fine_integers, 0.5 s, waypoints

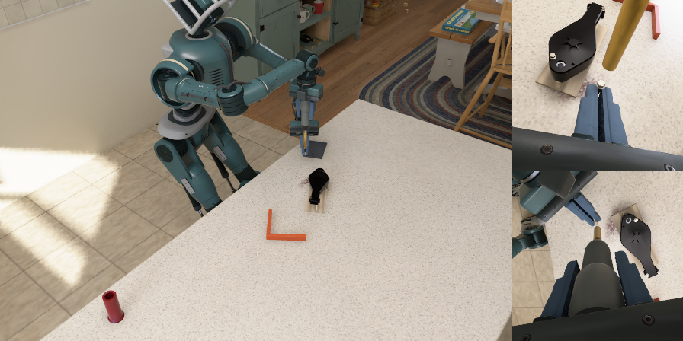R 490 -61 270, 1 -1 -100, 100 -2 1, 38. L 485 -44 96, 36 -76 -54, -91 -42 0, 3. Base. Camera 1042 -1500 1199, -37 70 -61, 90 44 -4
48995,-6120,27044,22388,21866,-52,3790,48479,-4427,9553,20025,-12818,11026,276,0,0,0

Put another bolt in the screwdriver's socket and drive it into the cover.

48994,-6131,26215,22402,21863,-60,2802,48425,-4754,9670,19755,-12860,11358,0,-6,4,-1
